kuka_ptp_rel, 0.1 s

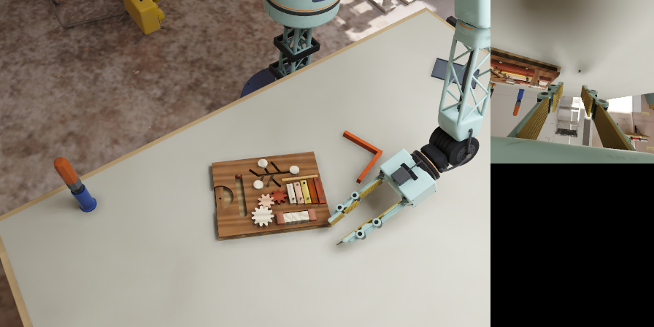R joints 12 77 85 -90 61 -18, 821 -469 65, -5 -88 -47, 100 -6 2, 50. Torso joints 295. Base. Camera 1098 -937 1103, -47 29 -83, 54 84 -1

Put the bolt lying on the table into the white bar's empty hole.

PTP_REL {A1 -0.36, A2 1.59, A3 -2.20, A4 0.47, A5 1.35, A6 -1.33}
